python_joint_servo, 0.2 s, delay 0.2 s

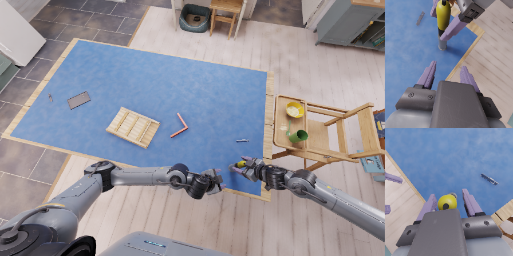R joints 57 67 -105 118 -21 -17 59, 359 -206 175, 27 45 -85, 86 -51 0, 64. L joints 22 22 -77 114 -28 -59 51, 268 -113 196, 27 -51 -82, -89 -46 0, 60. Torso joints 745. Base. Camera 215 12 932, 35 8 -93, 21 -98 0
right.servo_j([0.994, 1.176, -1.828, 2.054, -0.366, -0.300, 1.030])
right.gripper.move(0.064)
left.servo_j([0.390, 0.388, -1.350, 1.993, -0.487, -1.036, 0.895])
left.gripper.move(0.060)
torso.move(0.745)
base.move(0.000, 0.000, 0.000)

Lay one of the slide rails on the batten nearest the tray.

right.servo_j([1.056, 1.356, -1.781, 2.209, -0.476, -0.261, 1.054])
left.servo_j([0.390, 0.389, -1.351, 1.993, -0.485, -1.036, 0.894])
